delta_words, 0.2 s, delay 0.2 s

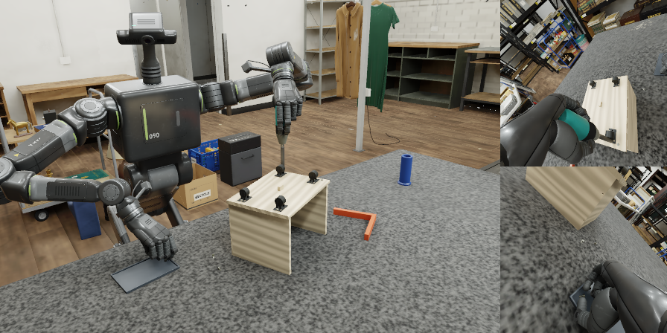R -270 598 896, 0 100 1, 92 0 -40, 5, tips 18 33 107, 18 61 108, 6 43 74, -10 40 66, -21 39 60. L 78 294 1069, 0 100 -1, -9 1 100, 29, tips 15 -23 124, 24 -67 125, 6 -68 125, -10 -43 56, -22 -41 51. Base. Camera 600, -2 35 94, 100 4 0

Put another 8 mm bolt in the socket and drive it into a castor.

R right 0 open 1t500501500i500500500m500500500r500500500l500500500 L down 4 tipaway 0 close 15t503474492i498514496m500512496r500500500l501501501 B500500500
